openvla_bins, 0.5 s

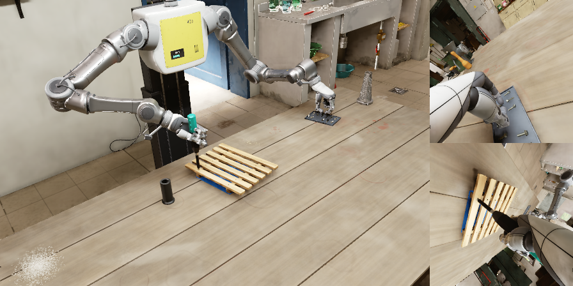R -42 2 1392, 75 52 -42, 49 -1 87, 0, tips 25 80 121, 25 85 105, 6 49 81, -12 47 78. L 531 -148 1853, 7 86 50, -82 -23 52, 0, tips 18 -40 123, 19 -62 124, 7 -46 80, -11 -43 72. Base. Camera 876, -7 -86 -50

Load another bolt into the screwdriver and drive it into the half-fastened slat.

128 128 128 128 128 128 0 128 128 128 128 128 128 128 128 128 128 128 128 129 128 129 129 126 127 1 128 128 128 128 128 128 128 128 128 128 128 128 128 128 128
